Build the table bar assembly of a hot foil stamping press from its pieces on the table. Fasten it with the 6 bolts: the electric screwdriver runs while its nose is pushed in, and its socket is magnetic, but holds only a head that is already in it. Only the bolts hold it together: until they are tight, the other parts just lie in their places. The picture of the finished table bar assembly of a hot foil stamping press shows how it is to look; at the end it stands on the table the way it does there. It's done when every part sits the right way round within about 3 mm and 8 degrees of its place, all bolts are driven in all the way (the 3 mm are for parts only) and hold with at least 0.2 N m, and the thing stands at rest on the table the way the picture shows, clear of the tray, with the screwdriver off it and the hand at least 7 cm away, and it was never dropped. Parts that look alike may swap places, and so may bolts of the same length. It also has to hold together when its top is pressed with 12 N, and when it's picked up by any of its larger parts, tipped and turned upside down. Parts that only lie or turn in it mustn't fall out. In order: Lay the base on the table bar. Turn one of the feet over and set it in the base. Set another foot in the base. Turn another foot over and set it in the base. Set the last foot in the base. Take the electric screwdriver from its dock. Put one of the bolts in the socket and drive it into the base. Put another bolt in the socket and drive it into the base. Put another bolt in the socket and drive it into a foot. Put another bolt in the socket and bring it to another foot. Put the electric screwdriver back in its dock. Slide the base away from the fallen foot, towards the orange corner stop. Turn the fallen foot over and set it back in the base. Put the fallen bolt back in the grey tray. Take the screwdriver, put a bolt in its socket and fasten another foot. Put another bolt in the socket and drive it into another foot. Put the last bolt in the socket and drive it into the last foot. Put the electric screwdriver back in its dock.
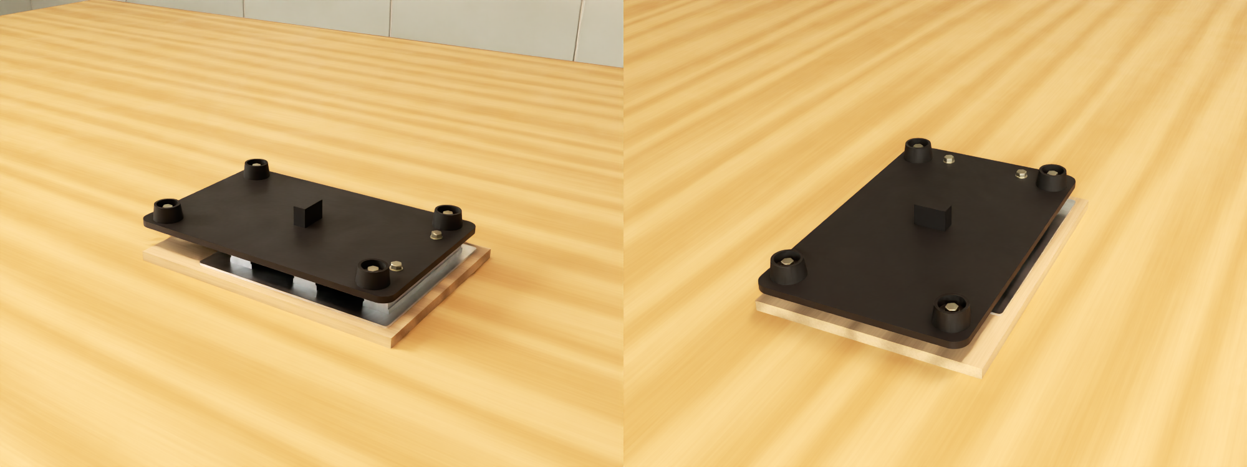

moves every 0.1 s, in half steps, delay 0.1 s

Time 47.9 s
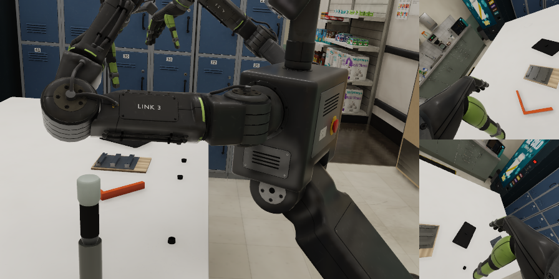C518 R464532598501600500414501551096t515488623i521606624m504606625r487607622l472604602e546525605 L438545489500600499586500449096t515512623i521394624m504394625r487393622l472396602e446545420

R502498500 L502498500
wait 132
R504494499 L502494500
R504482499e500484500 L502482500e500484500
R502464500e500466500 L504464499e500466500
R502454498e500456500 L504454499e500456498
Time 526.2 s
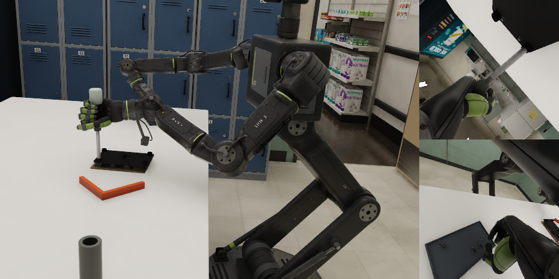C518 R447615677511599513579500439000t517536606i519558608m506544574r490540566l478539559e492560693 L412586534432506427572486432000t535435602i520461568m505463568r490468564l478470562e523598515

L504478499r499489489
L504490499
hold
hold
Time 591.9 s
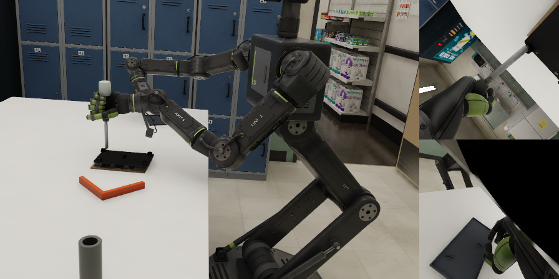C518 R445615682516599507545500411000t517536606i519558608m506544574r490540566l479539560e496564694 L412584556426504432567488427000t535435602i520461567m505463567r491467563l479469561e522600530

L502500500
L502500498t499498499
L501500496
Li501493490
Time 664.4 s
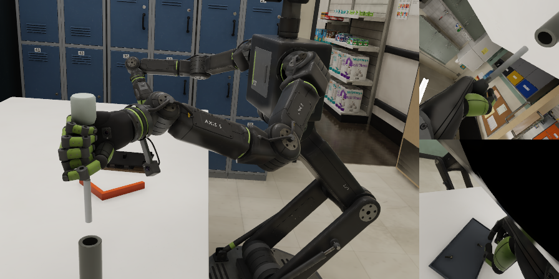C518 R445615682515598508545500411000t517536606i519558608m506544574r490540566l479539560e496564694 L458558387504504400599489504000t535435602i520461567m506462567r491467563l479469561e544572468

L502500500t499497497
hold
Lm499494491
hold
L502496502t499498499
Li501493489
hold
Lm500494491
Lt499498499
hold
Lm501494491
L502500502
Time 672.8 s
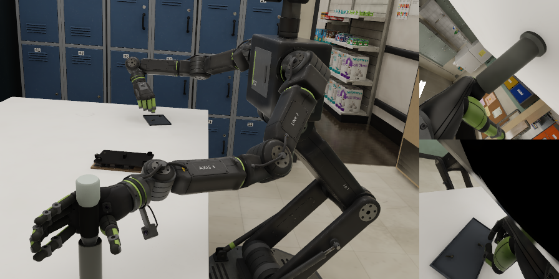C518 R445615682516599507545500411000t517536606i519558608m506544574r490540566l479539560e496564694 L458590386504504400599489503096t515512623i521396625m504395625r487396622l472398604e543584476

L505502523
L504500542
L504496554
L502498558
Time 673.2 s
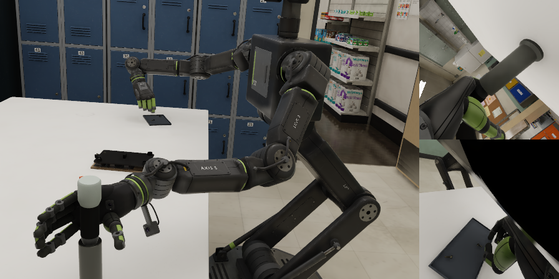C518 R445615682516598508545500411000t517536606i519558608m506544574r490540566l479539560e496564694 L458591390504504400599489504096t515513623i521395624m504394625r487393622l472395602e546587477

L500498559
L498498557
L499498551
L500500540
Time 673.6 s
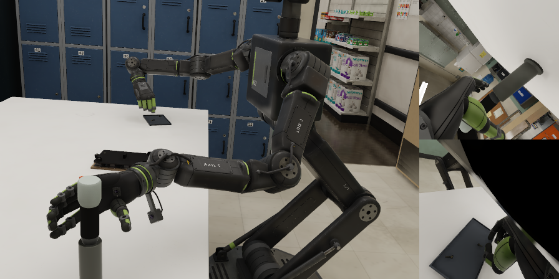C518 R445615682516598508545500411000t517536606i519558608m506544574r490540566l479539560e496564694 L458591403504504400599489503096t515513623i521395624m504394625r487393622l472395602e550592480

L498500529
L498498514
hold
hold
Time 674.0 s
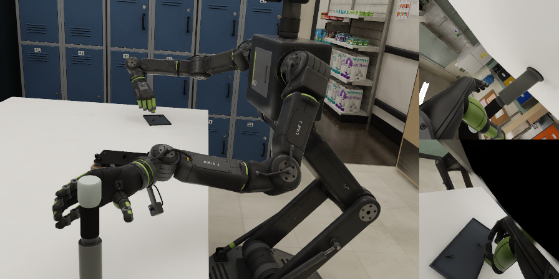C518 R445615682516599508545500411000t517536606i519558608m506544574r490540566l479539560e496564694 L458591410504504400599489504096t515513623i521395624m504394625r487393622l472395602e550594482

hold
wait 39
R499486492
R495474480500502500500t500498500i499502500e496486503
R488474461498506502500
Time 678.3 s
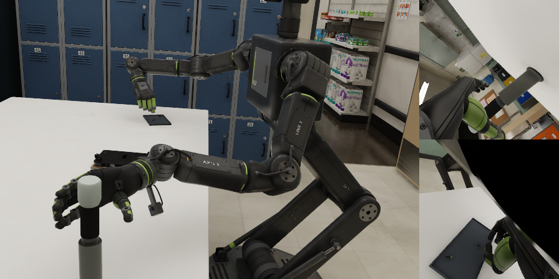C518 R444614681516598507545500411001t517536606i519558608m506544574r490540566l479539560e495563694 L458591410504504400599489504096t515513623i521395624m504394625r487393622l472395602e550595482

R484480444498508502500t500497500i499502500
R479486424499510504500 L502498500
R478488416499512504500t500498500i500502500
R475488413499512504500
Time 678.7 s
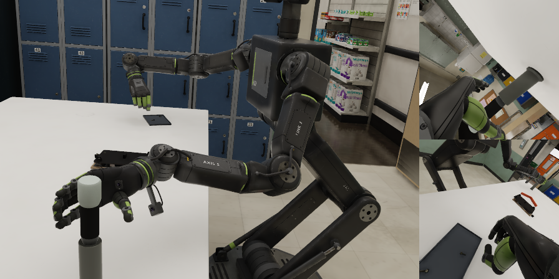C518 R441610670514599506540500408004t517533606i518560608m506544574r490540566l479539560e493564693 L458591410504504400599489504096t515513623i521395624m504394625r487393622l472395602e550595482

R473486411499514504500t500498500i500503499
R471486407497514505500
R471484407497512505500t500497500i499503500e474500459
R471484409499512504500
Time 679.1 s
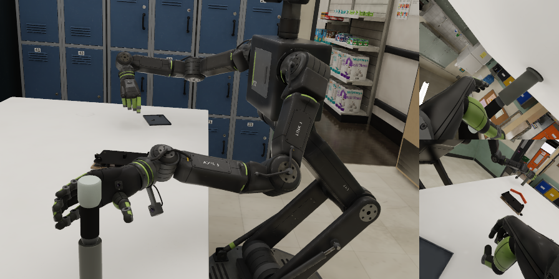C518 R434608650512599504531500405008t517531606i518563607m506544574r490540566l479539560e489566685 L458591410504504400599489504096t515513623i521395624m504394625r487393622l472395602e550595482

R473486411499514506500t500497500i499502500
R475490413499514506500
R478492414499512504500t500498500i500502500
R476500415499512504500
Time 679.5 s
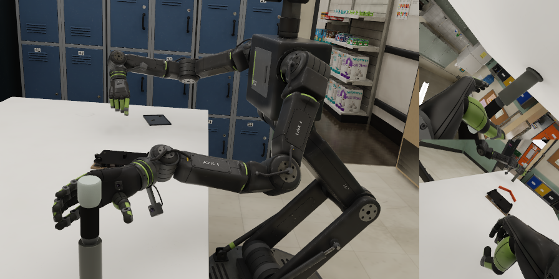C518 R427605630509600502521500402012t517528606i517566608m506544574r490540566l479539560e483566676 L458591410504504400599489504096t515513623i521395624m504394625r487393622l472395602e550594482

R471504413499514506500t500498500i500502500
R469508411499514506500
R469512411499512504500
R469512410499512504500
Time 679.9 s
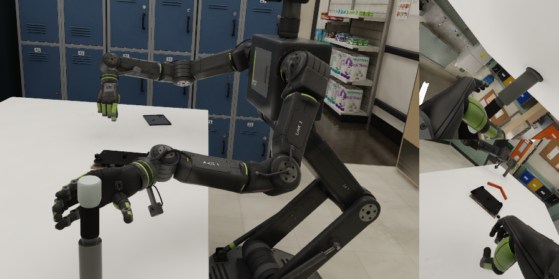C518 R420606610506600501511500401015t517526606i517568608m506544574r490540566l479539560e478567663 L458591410504504400599489504096t515513623i521395624m504394625r487393622l472395602e550594482

R471510407499512506500
R475510411499512506500
R480514418501514506500
R484512430501512506500
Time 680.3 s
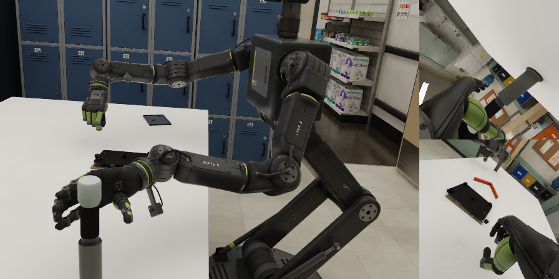C518 R412610587503600500501500400016t517525606i517568608m506544574r490540566l479539560e474564642 L458591410504504400599489504096t515513623i521395624m504394625r487393622l472395602e550594482

R487510439499508504500
R489506453499506504500
R491502465501506504500
R493500483
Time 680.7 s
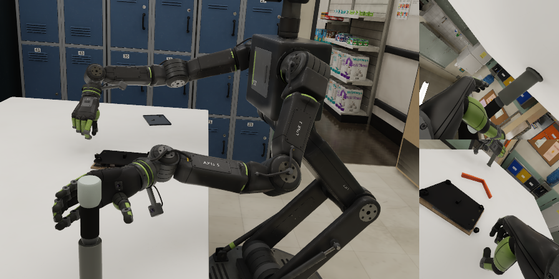C518 R409612575501600500495500400016t517525606i517568608m506544574r490540566l479539560e474561632 L458591410504504400599489504096t515513623i521395624m504394625r487393622l472395602e551594482

R499498496
hold
hold
hold
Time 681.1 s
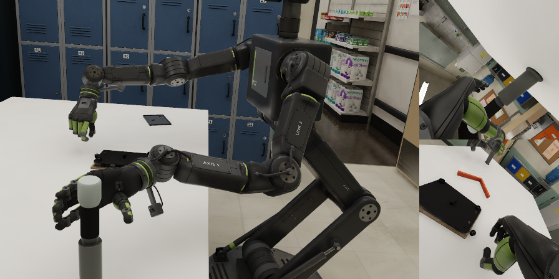C518 R408612573500600500494500400016t517525606i517568608m506544574r490540566l479539560e474559629 L458591410504504400599489504096t515513623i521395624m504394625r487393622l472395602e551594482

hold
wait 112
R504498501
R513506494
R523516489
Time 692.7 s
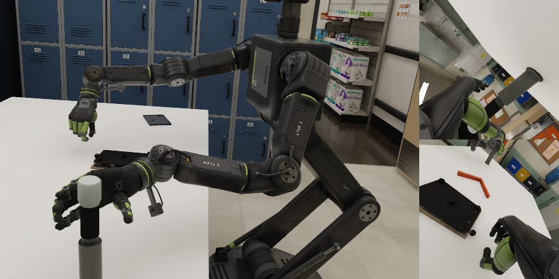C518 R408613573500600500494500400016t517525606i517568608m506544574r490540566l479539560e474560629 L458591410504504400599489504096t515513623i521395624m504394625r487393622l472395602e551594482

R530524482e507530519
R535526477
R530526482
R519524489
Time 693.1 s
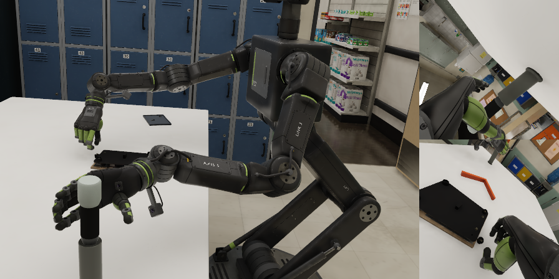C518 R415618568500600500494500400016t517525606i517568608m506544574r490540566l479539560e475566633 L458591410504504400599489504096t515513623i521395624m504394625r487393622l472395602e551595482

R510524497
R504522499
R500516502
R502512502
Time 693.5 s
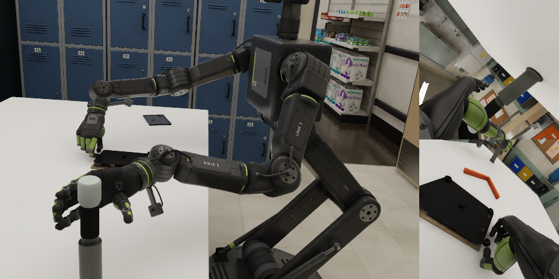C518 R416624566500600500494500400016t517525606i517568608m506544574r490540566l479539560e477569632 L458591410504504400599489504096t515513623i521395624m504394625r487393622l472395602e550595482

R502508502
hold
hold
Rt500504500i500496500
Rt500502500i500498500m500500499l500500499
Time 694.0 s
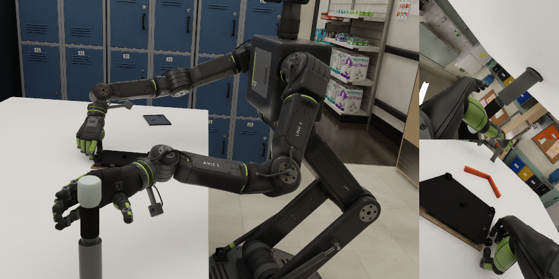C518 R416626566500600500494500400016t517525606i517568608m506544574r490540566l479539560e477570631 L458591410504504400599489504096t515513623i521395624m504394625r487393622l472395602e550595482

Rt500504499i500496498m500500497r500500497l500500497
Rt500504499i501496498m500500497l501500497
Rm500500497r500500497l501501497
Ri500498500m500500497r500500497l501501497
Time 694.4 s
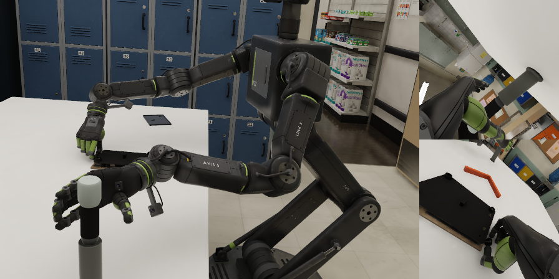C518 R416626566500600500494500400008t517530605i518563606m506544571r490540563l479539557e477570631 L458591410504504400599489504096t515513623i521395624m504394625r487393622l472395602e550595482

Rm500500497r500500497
Rt500502499i500498500m500500497r500500497l500500498
Rm500500497r500500497l500500498
Rt501503500i501497500m500500497l500500498
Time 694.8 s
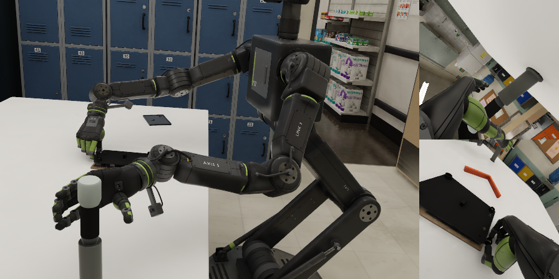C518 R416626566500600500494500400006t517532605i518562606m506544567r491540560l479540554e477570631 L458591410504504400599489504096t515513623i521395624m504394625r487393622l472395602e550595482

Rt501503500i501496500m500500497r499501498l500501498
Ri500496499
Rt500504499m500501498r500501498
Ri500496499r500501499l500501499
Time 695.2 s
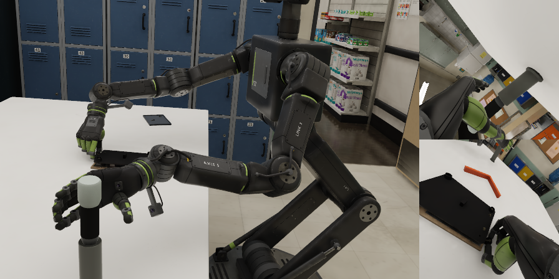C518 R416626566500600500494500400004t518533606i518561607m506544564r490541557l479541552e477570631 L458591410504504400599489504096t515513623i521395624m504394625r487393622l472395602e550595482

Rt500504499
Rr500501499
Ri501496498r500501499
R500498502
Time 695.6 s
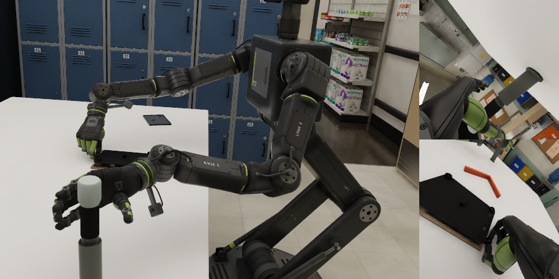C518 R416625566500600500494500400004t517533606i518560608m506545563r490542556l478542551e477570631 L458591410504504400599489504096t515513623i521395624m504394625r487393622l472395602e550595482

R494496503
R490496503
R488496504
R491498505t500505498
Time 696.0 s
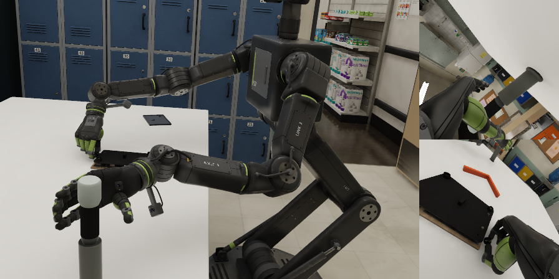C518 R414625567500600500494500400004t518533606i518560607m506545563r490543556l478542551e476567628 L458591410504504400599489504096t515513623i521395624m504394625r487393622l472395602e550595482

R491496509
R494494517i500498500
R500496526
R506498497t500501500
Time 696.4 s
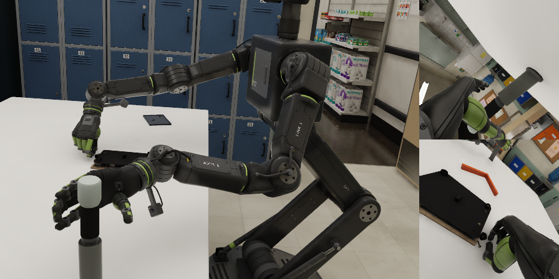C518 R412625568500600500494500400000t518538604i519556606m506545563r490543556l478542551e476566627 L458591410504504400599489504096t515513623i521395624m504394625r487393622l472395602e550595482

Rt500502500i500498500
hold
Rt500502500i500498500
Rt500502500i500498500
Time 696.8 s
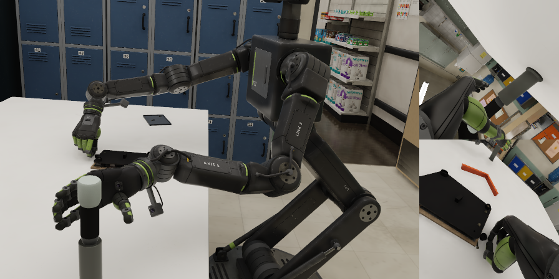C518 R412625567500600500494500400000t518540604i519554606m506545563r490543556l478542551e476566626 L458591410504504400599489504096t515513623i521395624m504394625r487393622l472395602e550595482

R503498504
R503498510t500502500i500498500
R503494536i500498499
R505494560t501502499i501497499
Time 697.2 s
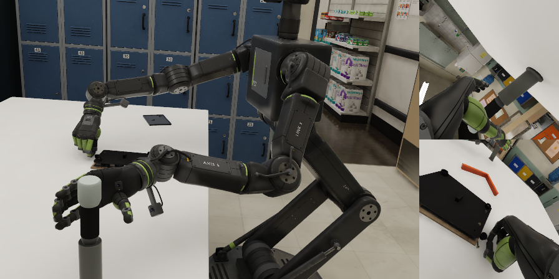C518 R412625568500600500494500400000t518541605i519553607m506545563r490543556l478542551e476566627 L458591410504504400599489504096t515513623i521395624m504394625r487393622l472395602e550595482

R506494558t501503499
R508496543
R511498537t500503499
R517498536i500497499
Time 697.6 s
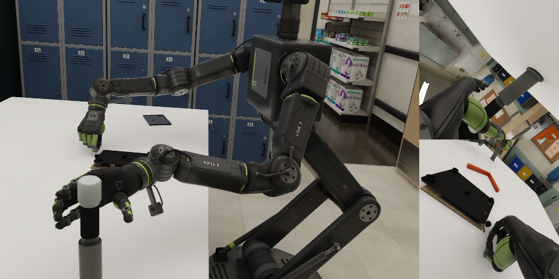C518 R413624579500600500494500400000t518541605i520553607m506545563r490543556l478542551e477571640 L458591410504504400599489504096t515513623i521395624m504394625r487393622l472395602e550595482

R523496535
R527494534
R531496532
R533498530
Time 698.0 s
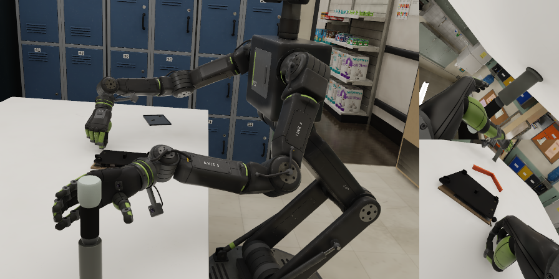C518 R418624586500600500494500400000t518541605i519553607m506545563r490543556l478542551e479575651 L458591410504504400599489504096t515513623i521395624m504394625r487393622l472395602e550595482

R536496527e515510548
R536496527
R533498530
R531500532
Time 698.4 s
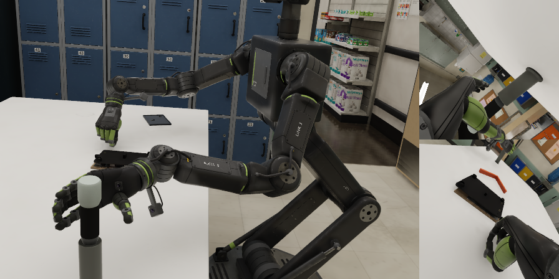C518 R425623592500600500494500400000t518541605i519553607m506545563r490543556l478542551e483578662 L458591410504504400599489504096t515513623i521395624m504394625r487393622l472395602e550595482

R531500532
R533500530
R535500531
R535500531
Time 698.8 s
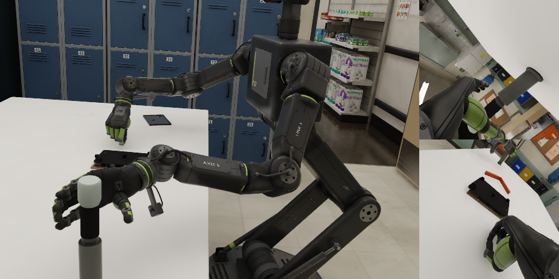C518 R433624599500600500494500400000t518541605i519553607m506545563r490543556l478542551e489580674 L458591410504504400599489504096t515513623i521395624m504394625r487393622l472395602e550595482

R530500524
R520500515
R509504509
R505506503
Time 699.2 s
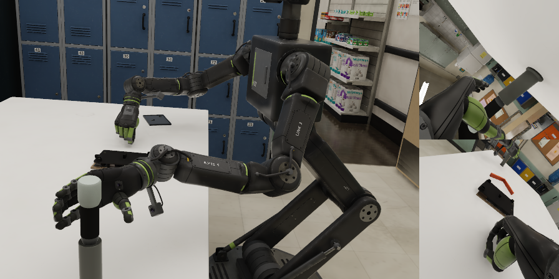C518 R438624604500600500494500400000t518541605i519553607m506545563r490543556l478542551e492581678 L458591410504504400599489504096t515513623i521395624m504394625r487393622l472395602e550595482

Rt500500499i500500499m500500502r500499502l500499501
Rt500495501i499505500m500499504r500499504l501499503
R500498502t500492502i499507501m500499509r500498508l501498507
Rt500493501i499506501m500499506l500499505
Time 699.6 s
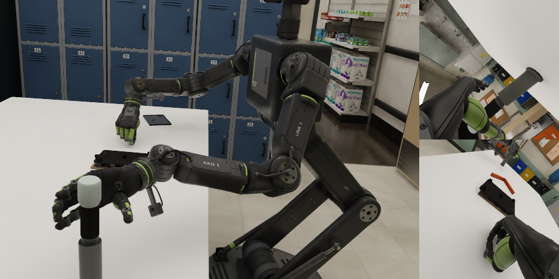C518 R439625604500600500494500400000t517540605i519554607m506544565r490541558l479541552e492581678 L458591410504504400599489504096t515513623i521395624m504394625r487393622l472395602e550595482

hold
R502498502t500495501i499505500m500500502r500500502l500500502
Rt500496500m500500502r500500502
Rm500500502l500499502
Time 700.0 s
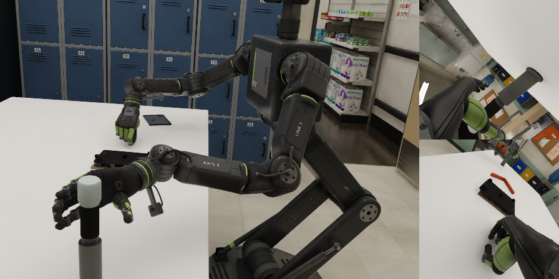C518 R439625604500600500494500400007t517531607i518563608m506543572r490540565l479540558e492581679 L458591410504504400599489504096t515513623i521395624m504394625r487393622l472395602e550595482

Rm500500502
Rt500496500i500504500
hold
hold
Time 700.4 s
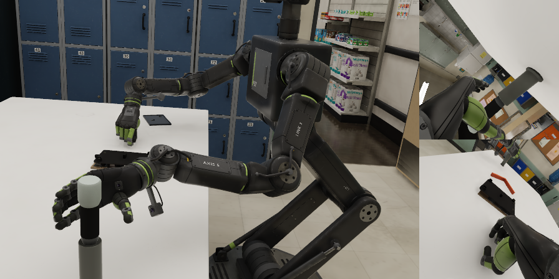C518 R439625604500600500494500400012t517528606i517567608m506543574r490540566l479539559e492581679 L458591410504504400599489504096t515513623i521395624m504394625r487393622l472395602e550595482

hold
R502496502
R502484502
R500470500
R500460500
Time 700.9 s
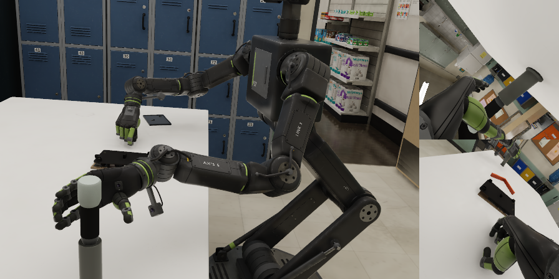C518 R439624604500600500494500400014t517526606i518568608m506543574r490540566l479539559e492580679 L458591410504504400599489504096t515513623i521395624m504394625r487393622l472395602e550595482

R502456500
R500458502
R500466502
R500480502
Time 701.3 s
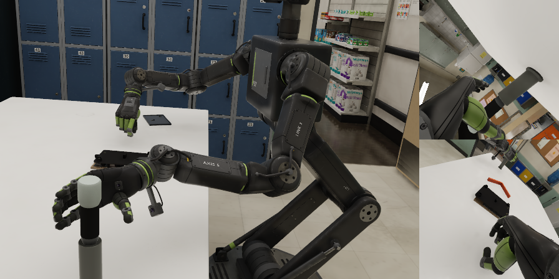C518 R439615604500600500494500400014t517526606i518568608m506543574r490540566l479539559e490577679 L458591410504504400599489504096t515513623i521395624m504394625r487393622l472395602e550595482

hold
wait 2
R502498500
hold
hold
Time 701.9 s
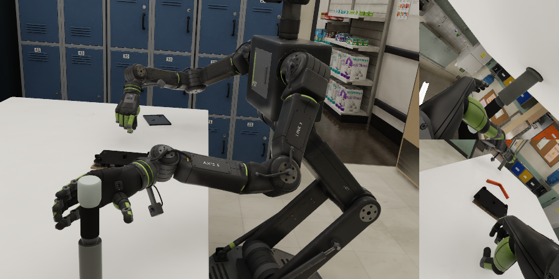C518 R439613604500600500494500400014t517526606i518568608m506543574r490540566l478539559e490577679 L458591410504504400599489504096t515513623i521395624m504394625r487393622l472395602e550595482

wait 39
R491498495
R480498485
R468498472
R458496464
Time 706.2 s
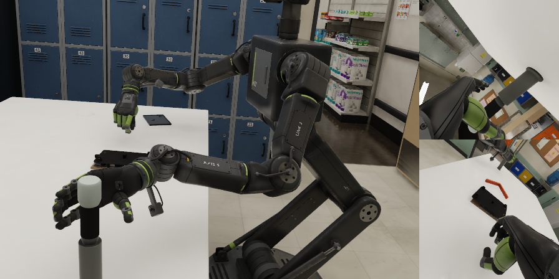C518 R436613602501600500494500400014t517526606i518568608m506543574r490540566l479539559e488577677 L458591410504504400599489504096t515513623i521395624m504394625r487393622l472395602e550595482

R447496457
R440498450
R439500442
R440500436
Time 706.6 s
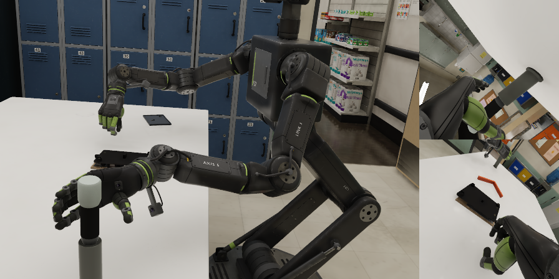C518 R425613593501600500494500400014t517526606i518568608m506543574r490540566l479539559e481574663 L458591410504504400599489504096t515513623i521395624m504394625r487393622l472395602e550595482

R452502430
R467506428
R484506434
R500504445
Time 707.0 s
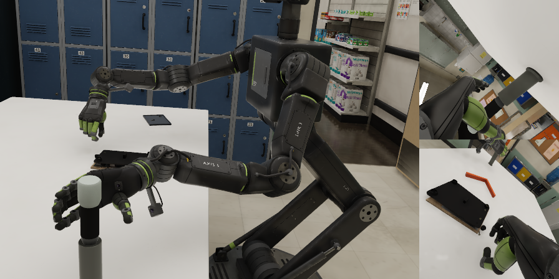C518 R413615576501600500494500400014t517526606i518568608m506543574r490540566l479539559e475567637 L458591410504504400599489504096t515513623i521395624m504394625r487393622l472395602e550595482

R506502459
R508500471
R506498485
hold
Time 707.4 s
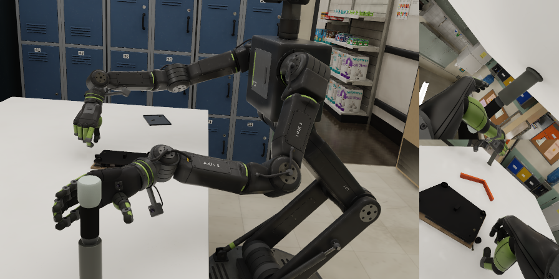C518 R414615567500600500494500400014t517526606i518568608m506543574r490540566l479539559e475566631 L458591410504504400599489504096t515513623i521395624m504394625r487393622l472395602e550595482

hold
hold
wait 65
R504498501498502500500
R508498499498510500500e501506518
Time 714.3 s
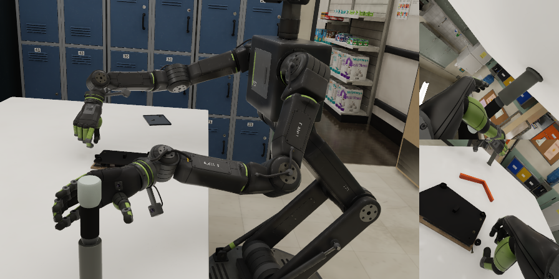C518 R414615567500600500494500400014t517526606i518568608m506543574r490540566l479539559e475566631 L458591410504504400599489504096t515513623i521395624m504394625r487393622l472395602e550595482

R514496498500520500500t500501500i500499500
R522492497500528500500
R528492496500536500500
R531490493500544500500t500503499i500497499m500500499r500500499l500500499
